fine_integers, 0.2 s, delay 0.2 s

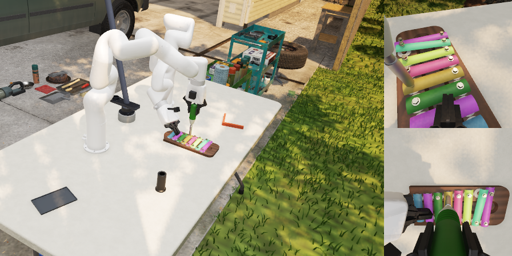R 397 43 184, 0 0 -100, 100 4 0, 36. L 331 -3 49, 78 -26 -56, -31 -95 1, 0. Camera 1058 -1475 1010, -35 80 -49, 88 46 12
39689,4273,18398,-21794,-22602,-78,3592,33118,-278,4870,26214,-4097,13809,0

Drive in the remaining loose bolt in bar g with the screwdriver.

39770,3797,18118,-21699,-22515,-319,2562,33030,-4,4385,26341,-4138,13702,72
